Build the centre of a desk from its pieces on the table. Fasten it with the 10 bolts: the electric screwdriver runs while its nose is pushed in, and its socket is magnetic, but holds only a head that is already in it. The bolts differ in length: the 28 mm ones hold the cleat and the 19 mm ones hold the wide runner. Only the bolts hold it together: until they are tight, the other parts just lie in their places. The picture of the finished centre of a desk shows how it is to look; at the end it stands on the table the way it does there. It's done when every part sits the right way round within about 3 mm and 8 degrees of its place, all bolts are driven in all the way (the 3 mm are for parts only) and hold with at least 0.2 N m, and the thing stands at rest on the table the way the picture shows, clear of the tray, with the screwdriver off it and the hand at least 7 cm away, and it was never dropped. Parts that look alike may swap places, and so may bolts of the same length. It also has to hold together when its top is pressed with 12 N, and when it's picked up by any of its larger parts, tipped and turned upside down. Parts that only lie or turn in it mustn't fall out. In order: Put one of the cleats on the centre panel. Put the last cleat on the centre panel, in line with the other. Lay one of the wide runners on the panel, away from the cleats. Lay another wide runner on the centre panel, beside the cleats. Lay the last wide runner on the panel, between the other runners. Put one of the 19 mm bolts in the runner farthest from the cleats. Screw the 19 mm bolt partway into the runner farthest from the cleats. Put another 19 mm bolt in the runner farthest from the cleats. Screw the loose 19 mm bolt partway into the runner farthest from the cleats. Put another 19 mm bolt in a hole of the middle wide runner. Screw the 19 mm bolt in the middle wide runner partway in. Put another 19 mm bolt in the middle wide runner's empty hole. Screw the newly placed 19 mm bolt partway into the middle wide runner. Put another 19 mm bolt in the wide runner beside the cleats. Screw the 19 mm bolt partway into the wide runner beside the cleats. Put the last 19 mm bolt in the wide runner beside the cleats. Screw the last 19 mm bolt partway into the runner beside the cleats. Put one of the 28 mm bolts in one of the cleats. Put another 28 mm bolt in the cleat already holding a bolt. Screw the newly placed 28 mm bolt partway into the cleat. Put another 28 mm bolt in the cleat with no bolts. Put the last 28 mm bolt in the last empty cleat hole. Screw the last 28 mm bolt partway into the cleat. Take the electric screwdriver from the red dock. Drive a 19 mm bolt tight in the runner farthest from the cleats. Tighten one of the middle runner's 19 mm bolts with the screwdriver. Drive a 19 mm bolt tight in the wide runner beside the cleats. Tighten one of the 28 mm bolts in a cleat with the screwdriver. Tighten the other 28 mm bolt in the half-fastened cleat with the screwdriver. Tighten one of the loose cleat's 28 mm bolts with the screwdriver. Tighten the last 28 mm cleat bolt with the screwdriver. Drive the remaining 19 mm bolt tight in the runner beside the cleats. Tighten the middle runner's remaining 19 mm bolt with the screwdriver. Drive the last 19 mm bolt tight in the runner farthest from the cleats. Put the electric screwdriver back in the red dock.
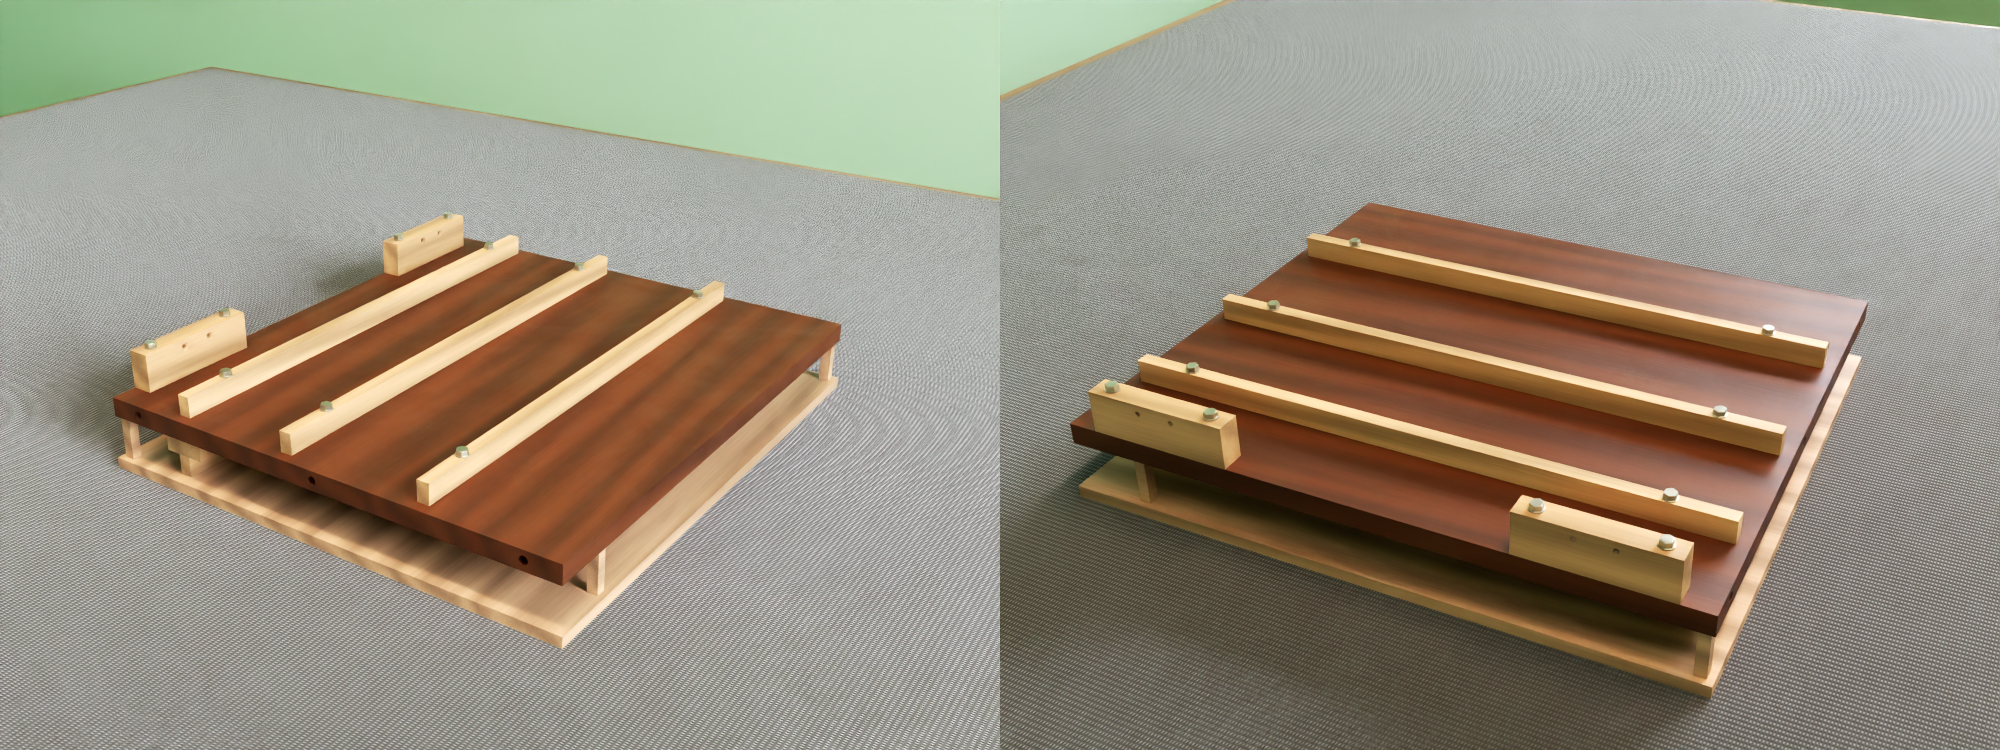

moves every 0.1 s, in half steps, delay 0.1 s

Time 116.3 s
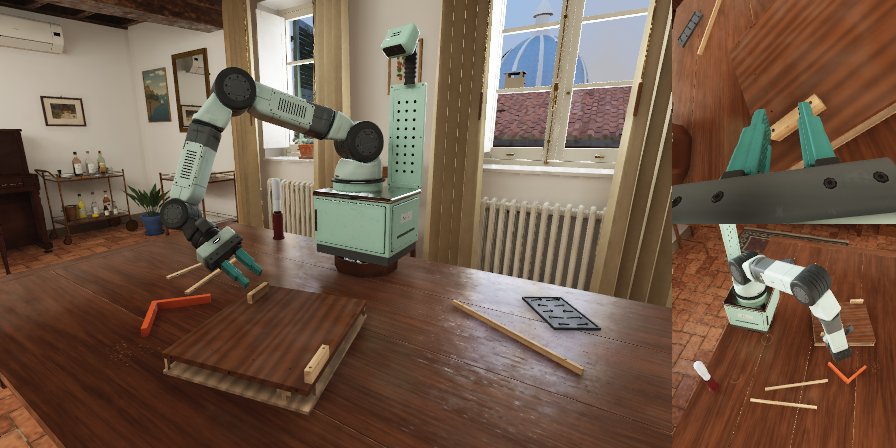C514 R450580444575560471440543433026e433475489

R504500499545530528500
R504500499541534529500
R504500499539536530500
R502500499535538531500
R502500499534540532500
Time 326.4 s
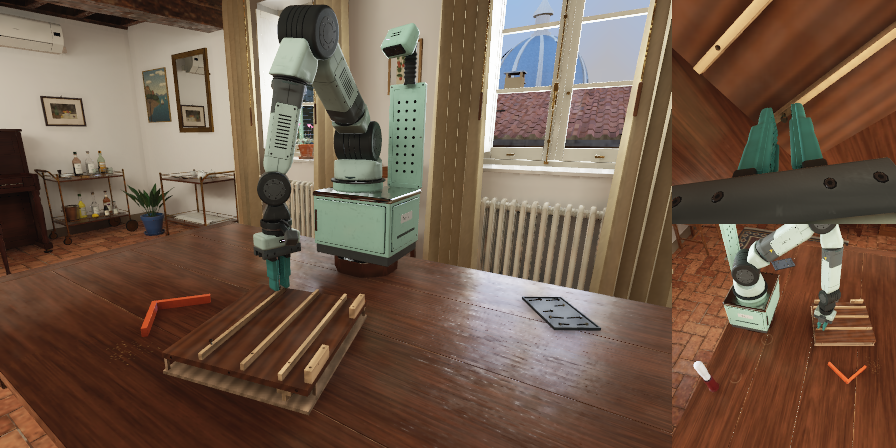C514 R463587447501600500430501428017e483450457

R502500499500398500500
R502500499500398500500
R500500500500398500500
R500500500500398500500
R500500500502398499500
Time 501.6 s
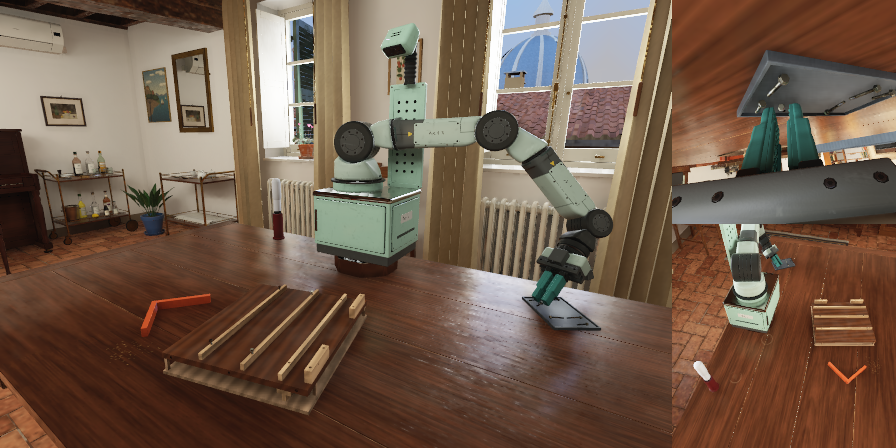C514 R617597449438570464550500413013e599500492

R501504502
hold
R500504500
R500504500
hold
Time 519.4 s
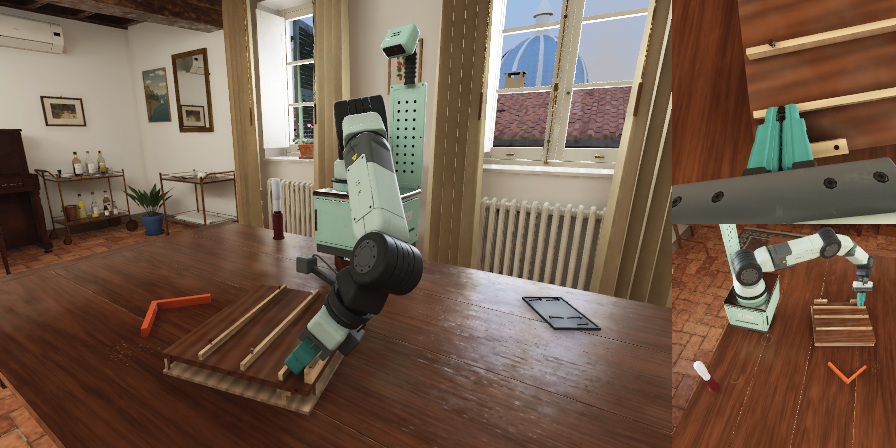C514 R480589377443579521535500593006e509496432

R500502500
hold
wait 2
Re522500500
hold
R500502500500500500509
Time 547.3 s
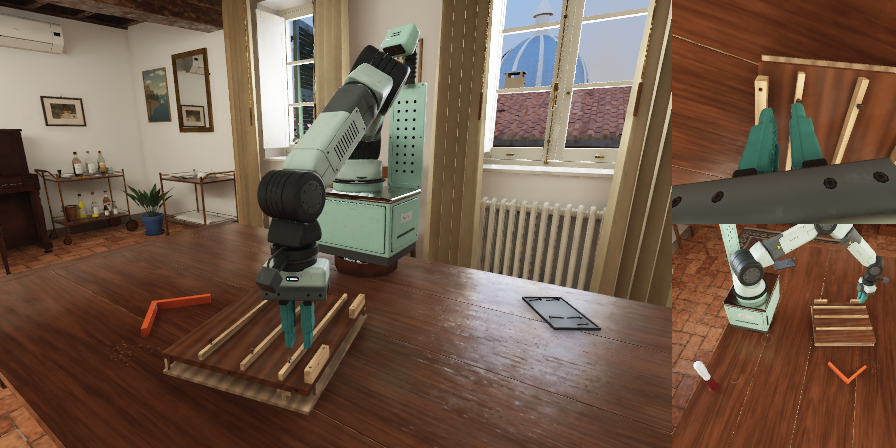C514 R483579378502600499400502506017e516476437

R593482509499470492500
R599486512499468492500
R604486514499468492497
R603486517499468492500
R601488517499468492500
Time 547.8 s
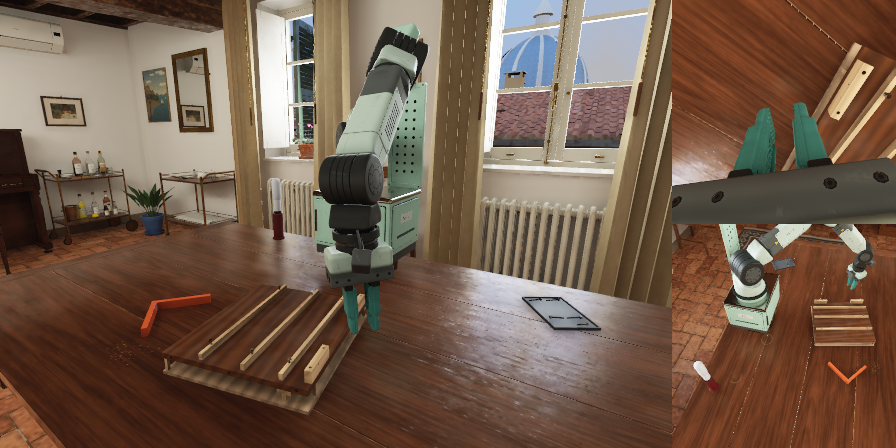C514 R510574381509600500403509477019e526467441

R601490519499468492500
R601494524497468493500
R602496526497468493500
R603498529496468491500
R601500530495468491500
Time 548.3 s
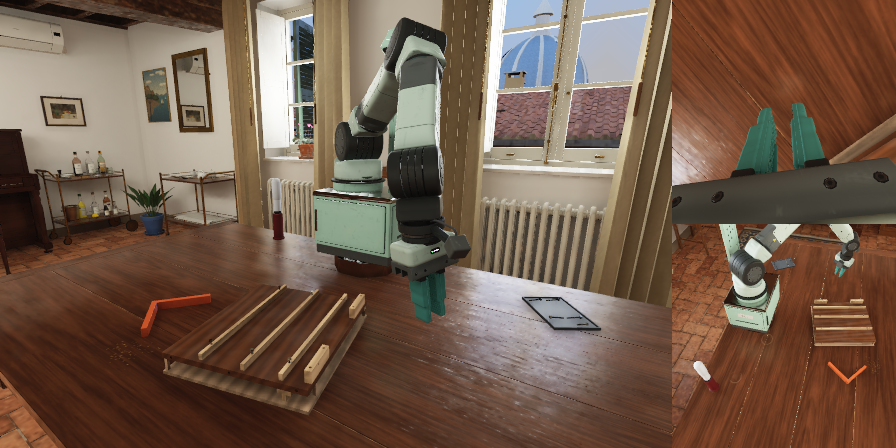C514 R537572387516599501415514449019e535461446

R599502529495468491500
R597504530495468491500
R598506533495468491500
R600508537495468491500
R595510537493470492500
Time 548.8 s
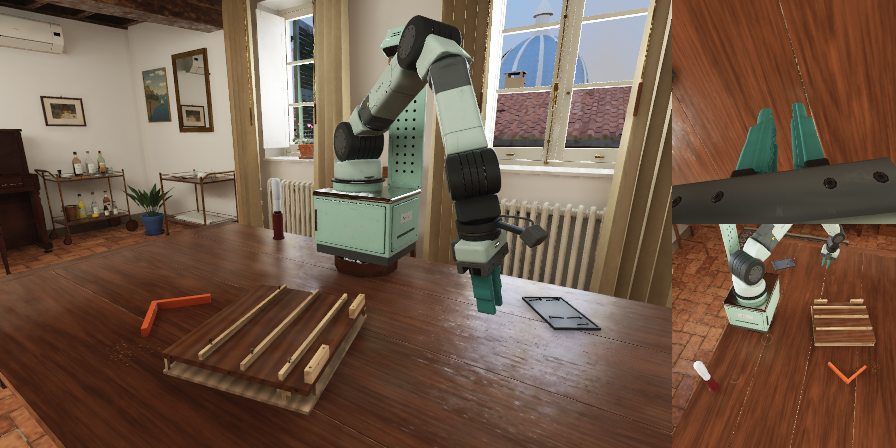C514 R565573395523597502436517425019e543459451

R594512539493470492500
R593516542493470492500
R591518542492470490500
R592520544492470490500
R591520547490470491500
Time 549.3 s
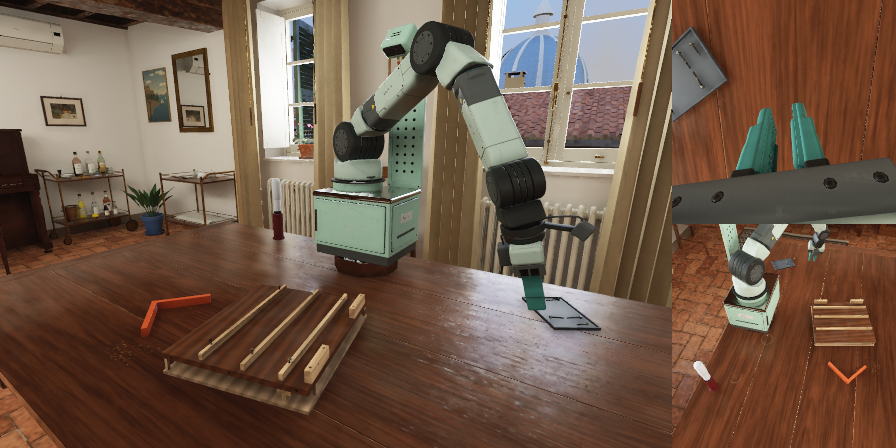C514 R590578406530595502461514409019e551460454

R591522549490468491500
R589522548490470491500
R587522548490472491500
R583526550490472491500
R575530546490474491500
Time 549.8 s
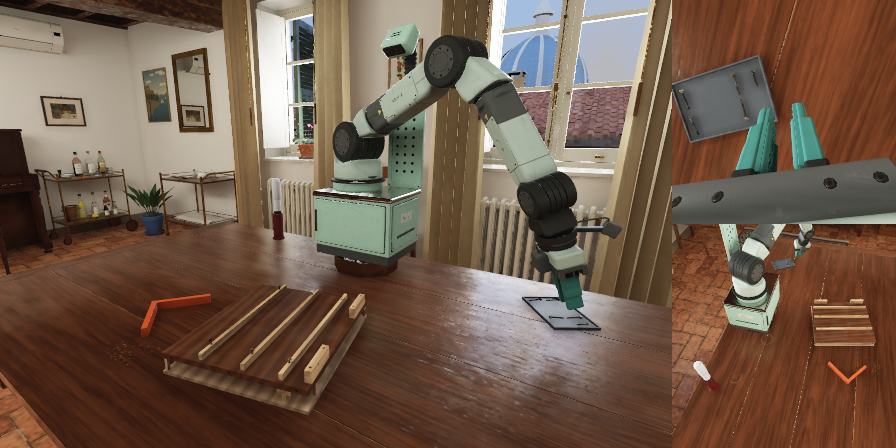C514 R615584419537593503490507401019e559465456

R568534543491476493500
R556538534493482494500
R538538522496490495500
R521534511497494499500
R510528505
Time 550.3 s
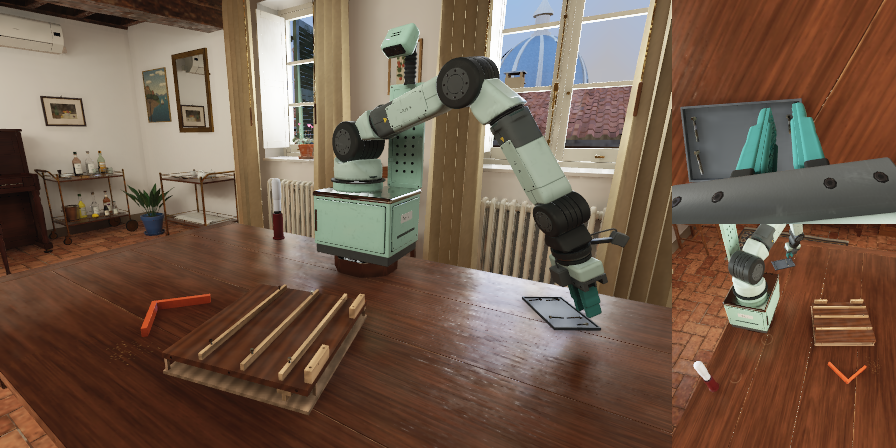C514 R630594427541591504507501400019e566475456

R504516500
R502508499
hold
hold
hold
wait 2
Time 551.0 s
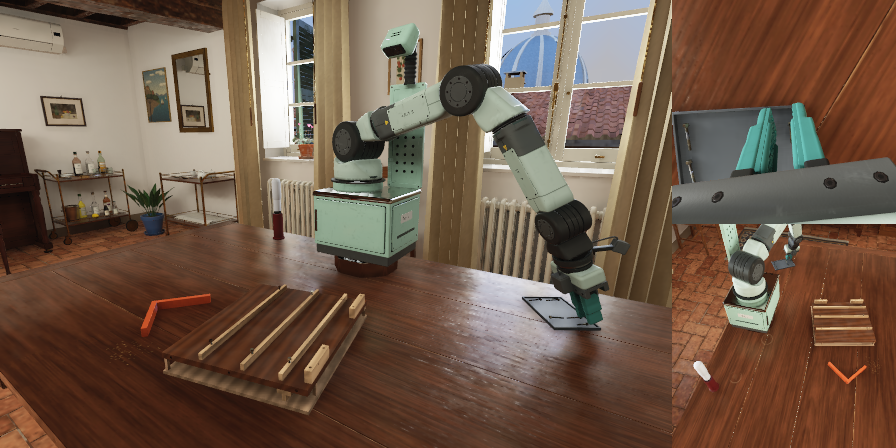C514 R631597427541591504508501400019e568478455

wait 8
R500502500
R502504499
R502506499
R503506501
hold
hold
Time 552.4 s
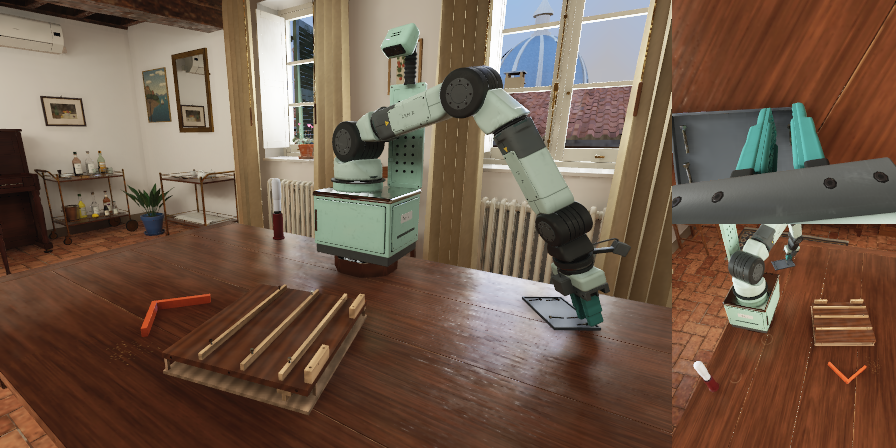C514 R632598428541591504508501400019e568479455

hold
hold
hold
hold
R500500500500500500490
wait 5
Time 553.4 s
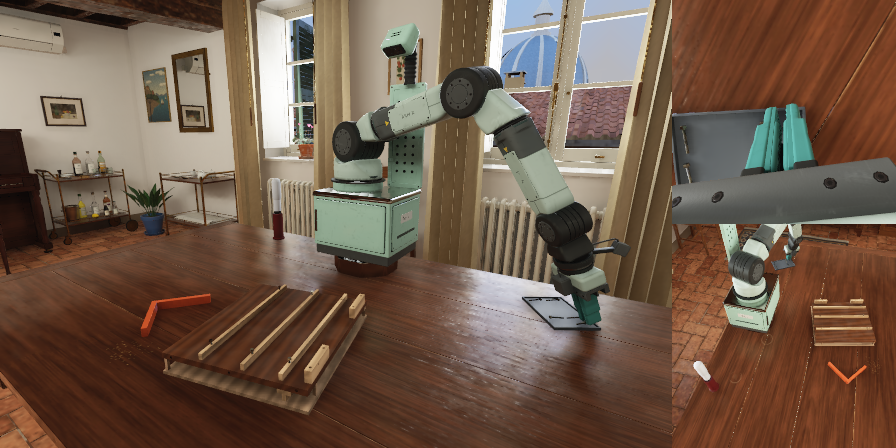C514 R632598428541591504508501400008e568479455

hold
hold
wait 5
R500502500
hold
R498504501
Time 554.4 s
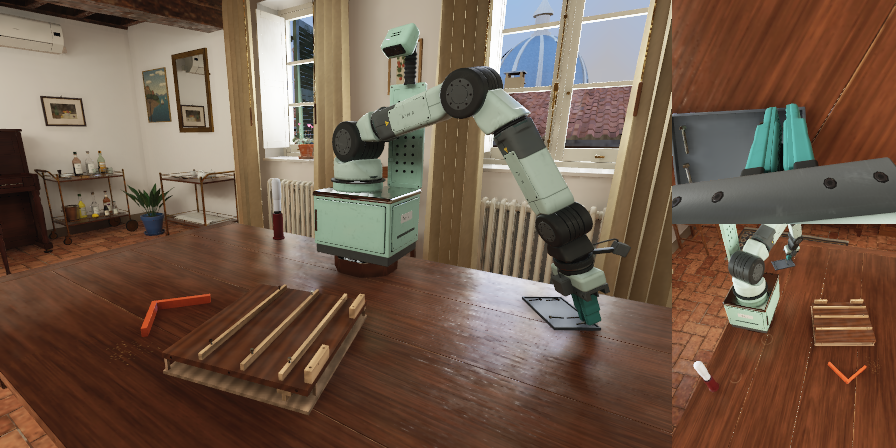C514 R632598428541591504508501400008e568480455

R497506499
hold
R500504500
R500504500
R498506501
hold
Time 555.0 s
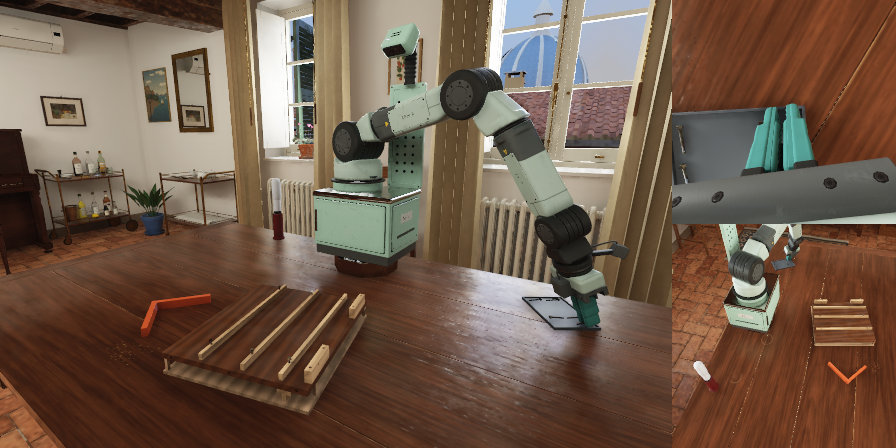C514 R631599427541591504508501400008e568480455

hold
R498504501
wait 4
Re507502506
R498504501500500500497
hold
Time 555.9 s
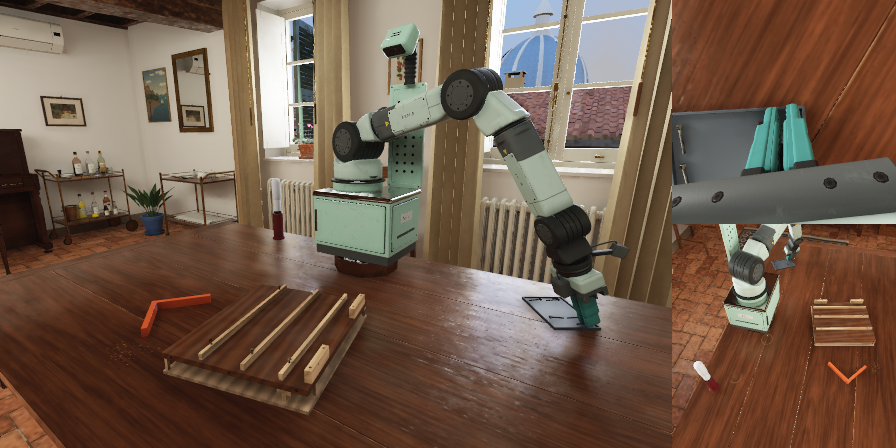C514 R631599427541591504508500400008e568480455

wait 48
R500500500
R499494503
R498486505501494502500
R497480510499484503500
R497480514499470503500
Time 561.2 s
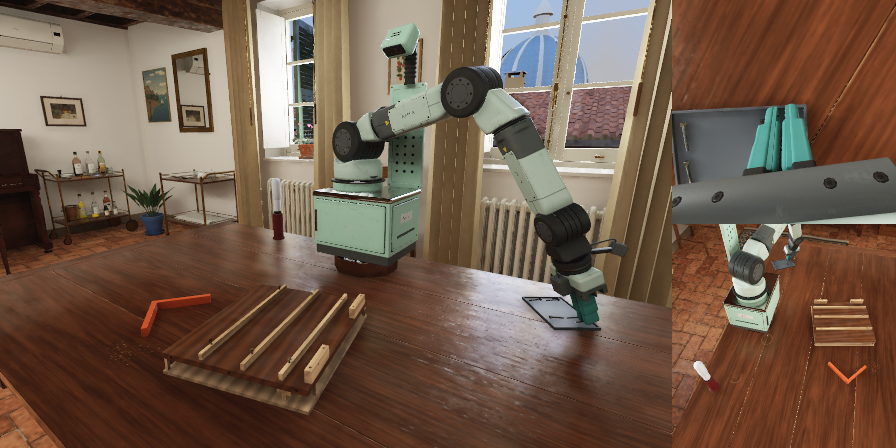C514 R631598428540591504509501400006e569479456

R497484520499458503500
R495490526500450504500
R494494530500446504500
R492498531501444502500
R492500531504442499500
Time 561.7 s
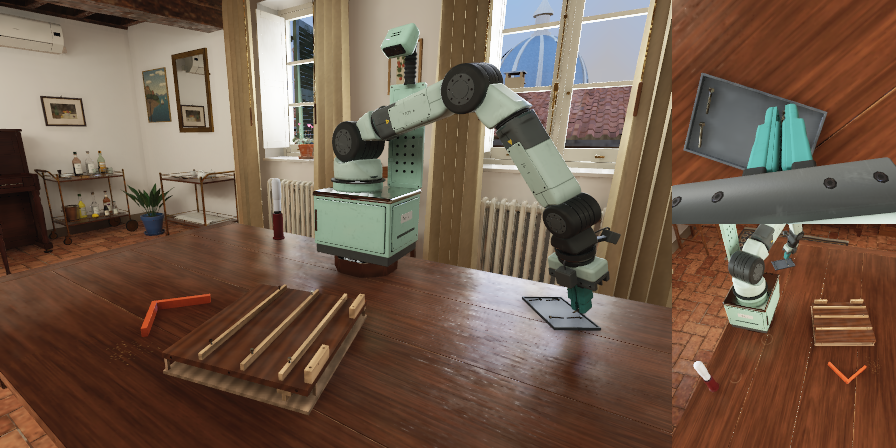C514 R630594434533593518547500412006e569478457

R492504529503444497500
R493508526503452497500
R495510521503464497500
R497512514503476497500
R498514507502488499500
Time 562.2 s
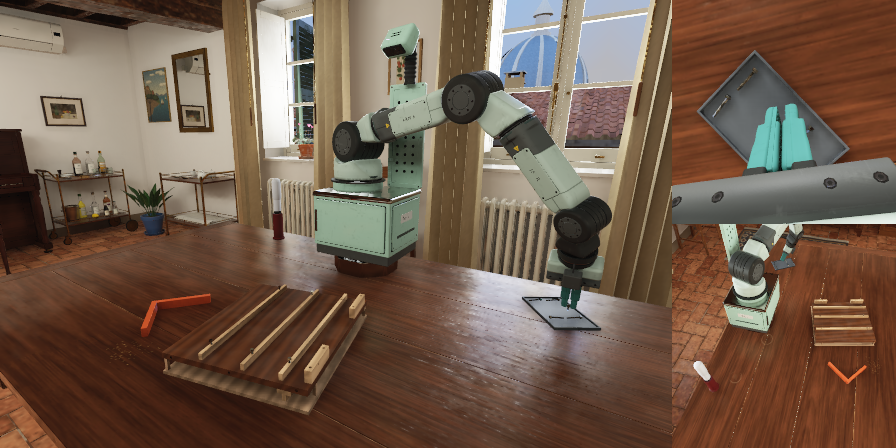C514 R628595441523591533582500443006e569482455

R498512501
R500508500500498500500
R500506500
R500504500
R499504498
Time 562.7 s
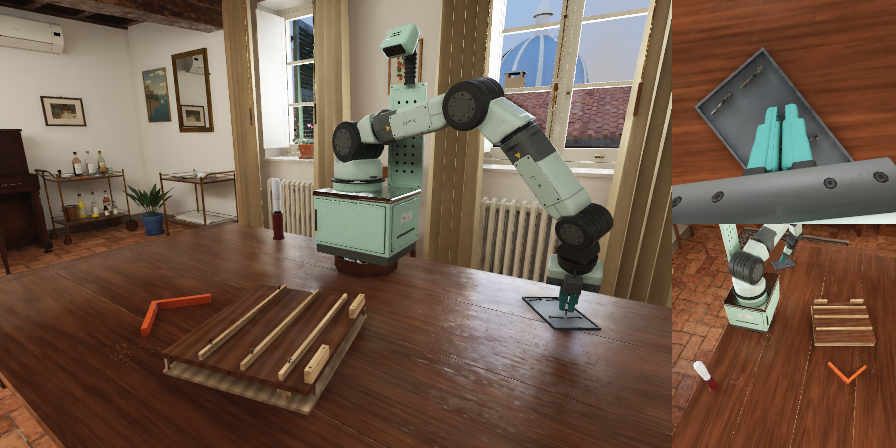C514 R628598442521591536586500448006e569485454

hold
hold
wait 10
R500502500
hold
R500504500
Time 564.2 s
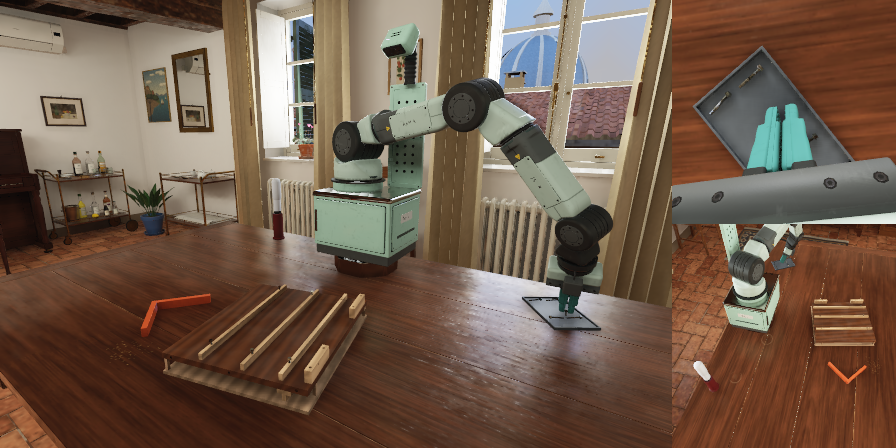C514 R628599442521591535585500448006e569486454

hold
R500502500
R500504500
hold
R500502500
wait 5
R500502500500500500507
hold
hold
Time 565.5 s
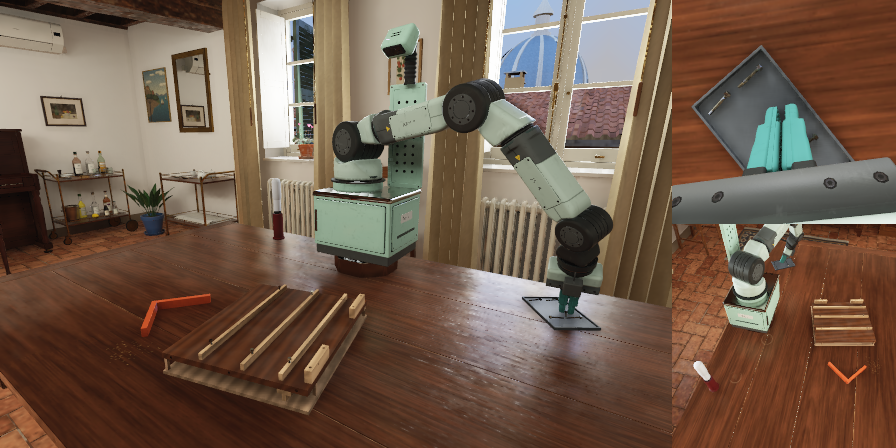C514 R628599442521591536586501448010e570486454

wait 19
R501502502
Re489506489
Re474510476
Re467516470
Re465518470
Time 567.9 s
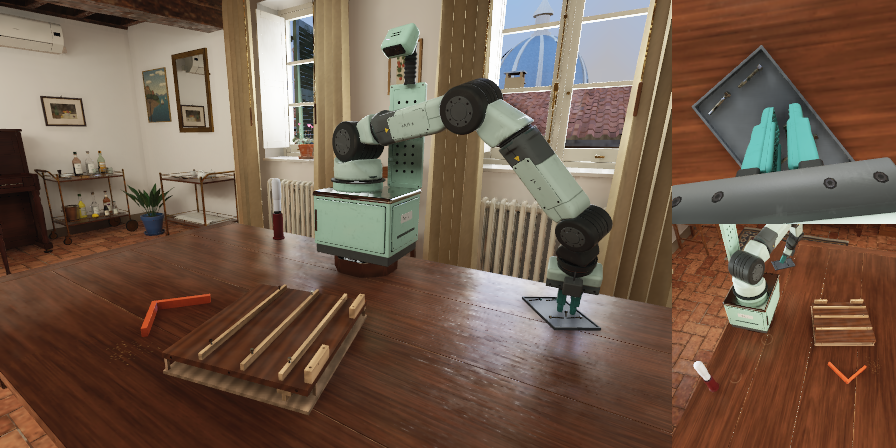C514 R628599442521591535585500448013e567487452

Re465522470
Re466524472
Re464528473
Re465530475
Re468530478
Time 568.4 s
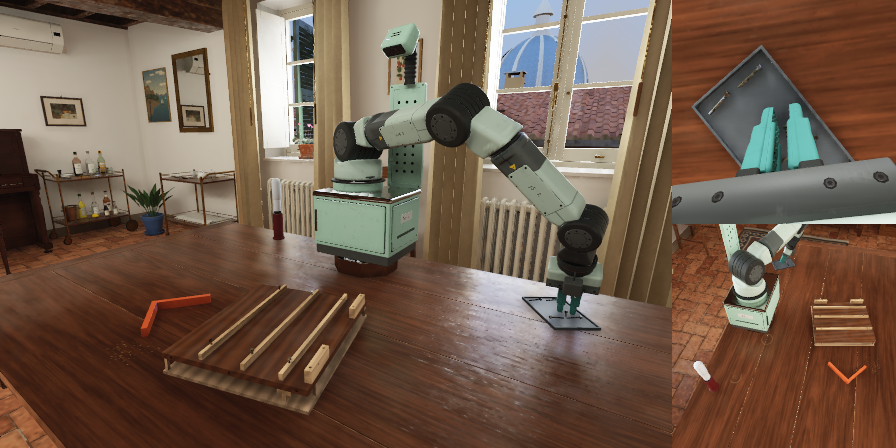C514 R628599442521591535585500448013e558493444

R500498500
R500492500500500500500
R500484500494500502500
R498482501489500506500
R498484501482500513500
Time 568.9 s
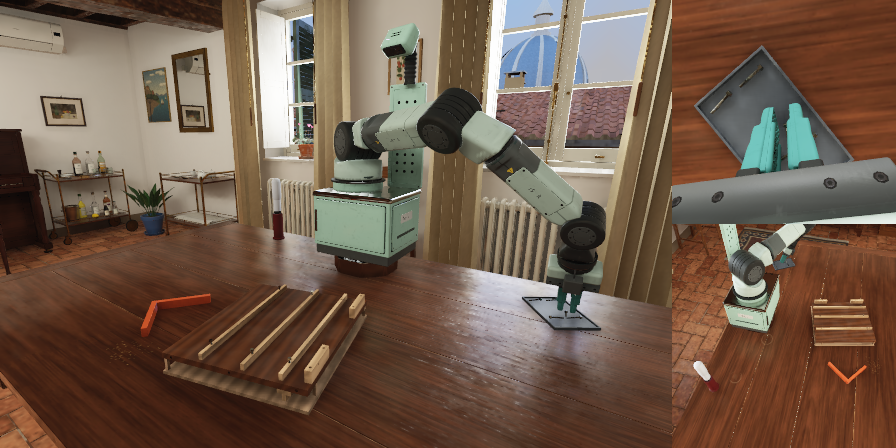C514 R628597442520592533585500448013e554494442

R499488496471502520500
R499494496461502526500
R495500493455500528500
R495500493451500529500e585466590
R495498493449502530500
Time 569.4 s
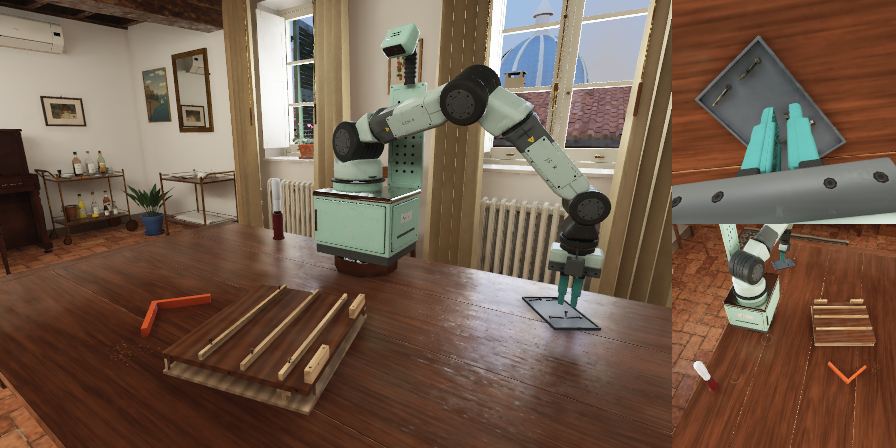C514 R627595441502600505585501447013e570480456

R496496495450502532500
R498496494450500532500
R498496494449500530500
R498496494451500529500
R496500495458500525500
